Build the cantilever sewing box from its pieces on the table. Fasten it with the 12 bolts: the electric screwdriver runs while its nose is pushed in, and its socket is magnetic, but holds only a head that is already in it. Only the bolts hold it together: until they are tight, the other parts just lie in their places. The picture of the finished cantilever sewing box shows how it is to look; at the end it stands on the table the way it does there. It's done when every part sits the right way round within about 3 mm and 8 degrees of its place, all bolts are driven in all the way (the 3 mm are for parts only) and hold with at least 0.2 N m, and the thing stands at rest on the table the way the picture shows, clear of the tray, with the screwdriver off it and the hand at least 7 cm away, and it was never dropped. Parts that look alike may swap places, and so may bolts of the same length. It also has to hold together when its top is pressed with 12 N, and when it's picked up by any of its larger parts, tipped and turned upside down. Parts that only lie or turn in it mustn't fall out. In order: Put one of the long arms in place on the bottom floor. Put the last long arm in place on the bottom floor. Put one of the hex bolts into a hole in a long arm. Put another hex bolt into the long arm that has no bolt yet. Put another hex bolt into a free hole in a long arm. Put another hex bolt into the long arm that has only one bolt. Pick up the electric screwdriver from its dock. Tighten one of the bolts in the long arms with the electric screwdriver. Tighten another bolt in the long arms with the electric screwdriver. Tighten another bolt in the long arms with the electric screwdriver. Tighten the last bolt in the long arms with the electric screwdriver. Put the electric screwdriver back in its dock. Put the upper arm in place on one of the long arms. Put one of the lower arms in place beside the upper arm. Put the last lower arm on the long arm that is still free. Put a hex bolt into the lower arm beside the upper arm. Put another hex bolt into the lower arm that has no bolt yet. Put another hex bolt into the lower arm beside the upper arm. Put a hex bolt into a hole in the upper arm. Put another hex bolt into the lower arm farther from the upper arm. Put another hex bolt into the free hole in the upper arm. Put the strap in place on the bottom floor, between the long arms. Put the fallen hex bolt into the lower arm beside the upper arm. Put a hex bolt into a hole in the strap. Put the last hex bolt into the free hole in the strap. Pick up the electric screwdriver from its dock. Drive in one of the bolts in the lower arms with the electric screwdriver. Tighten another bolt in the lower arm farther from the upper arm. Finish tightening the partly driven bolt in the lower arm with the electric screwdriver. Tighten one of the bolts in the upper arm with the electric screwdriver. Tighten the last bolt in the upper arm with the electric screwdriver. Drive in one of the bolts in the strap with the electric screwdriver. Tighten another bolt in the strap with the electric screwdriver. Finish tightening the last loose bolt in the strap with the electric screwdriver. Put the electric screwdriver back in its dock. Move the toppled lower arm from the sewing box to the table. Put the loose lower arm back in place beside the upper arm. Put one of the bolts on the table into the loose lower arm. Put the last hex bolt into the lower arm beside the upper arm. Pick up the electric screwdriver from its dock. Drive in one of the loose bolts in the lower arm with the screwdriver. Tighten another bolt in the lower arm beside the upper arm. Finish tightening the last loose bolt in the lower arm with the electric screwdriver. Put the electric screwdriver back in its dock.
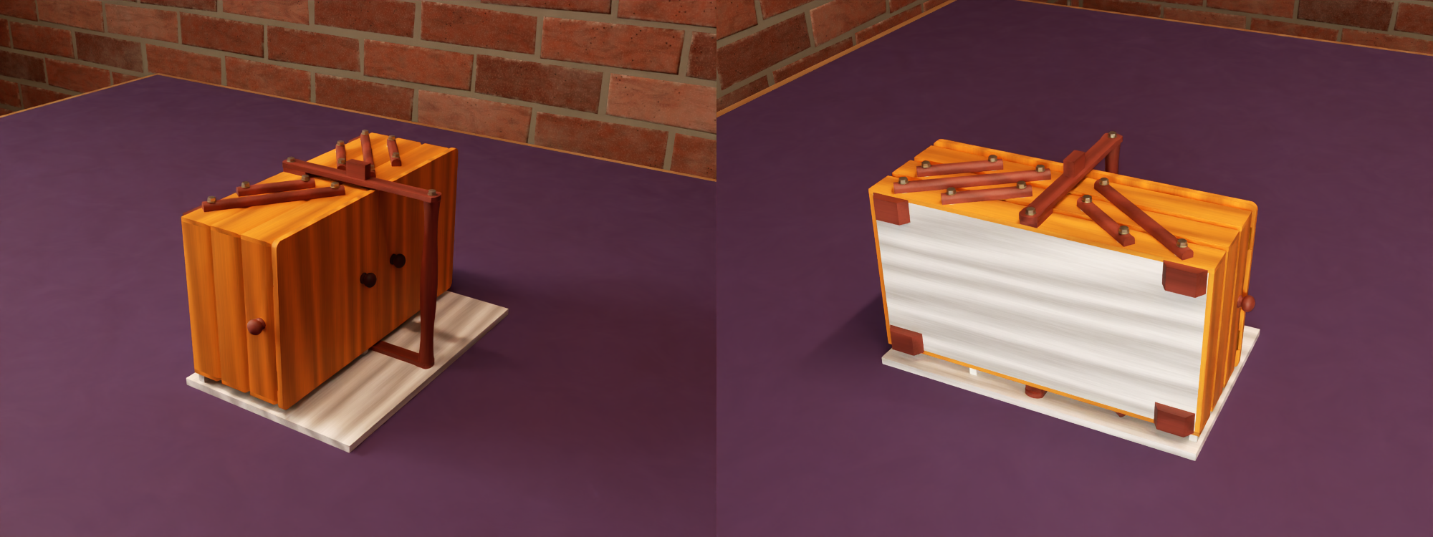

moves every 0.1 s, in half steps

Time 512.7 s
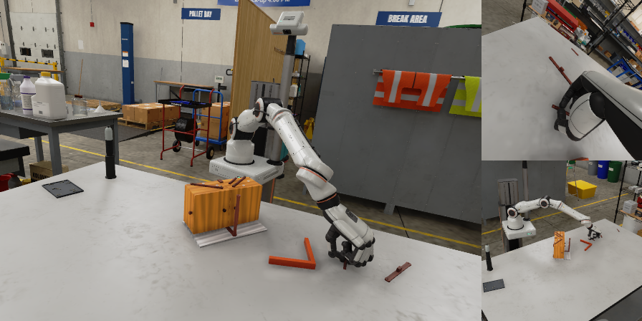C517 R591623424500600500588500453000t524554655i526577657m509562598r486558588l470557579e530527529

R497464505m500500498r500501498
R482454512501498502500l500501498
R468450519503498503500m500500498
R454450527508500502500r499500499
